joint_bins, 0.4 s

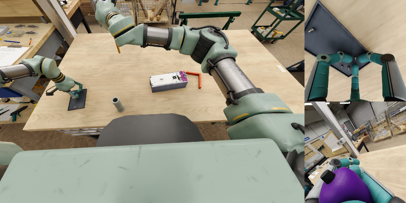R joints 87 3 -83 91 20 -68 -107, 654 191 393, 86 51 0, 23 -40 -89, 12, tips 0 3 135, -14 -8 57, 19 -12 85. L joints 93 61 -122 81 -103 71 83, 490 479 2, 0 0 -100, 10 100 0, 17, tips 0 17 132, 14 -8 132, -14 -9 132. Torso joints 313. Base. Camera 92 0 570, 49 -3 -87, -5 -100 0

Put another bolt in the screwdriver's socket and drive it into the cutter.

128 128 128 128 128 128 128 0 128 128 128 128 128 128 128 128 128 128 128 128 128 128 128 128 11 128 123 126 123 131 125 133 131 125 128 128 128 128
